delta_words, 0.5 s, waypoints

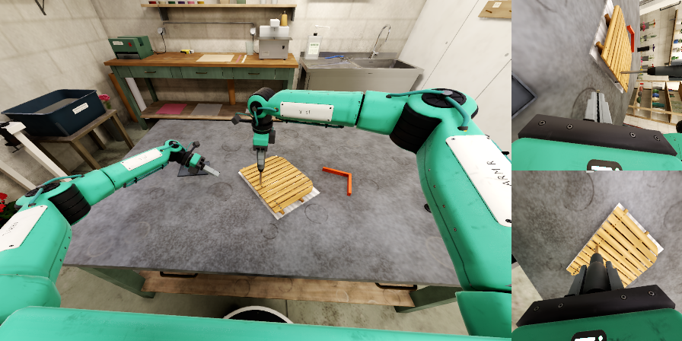R 22 411 499, 1 100 0, 12 0 99, 34. L -178 546 546, 84 52 -15, 41 -80 -44, 2. Base. Camera 599, 0 69 72, 100 0 0

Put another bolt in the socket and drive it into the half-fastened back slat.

R down 5 tipaway 0 close 10 L right 36 up 4 near 22 tipaway 47 cw 16 tipright 21 close 2
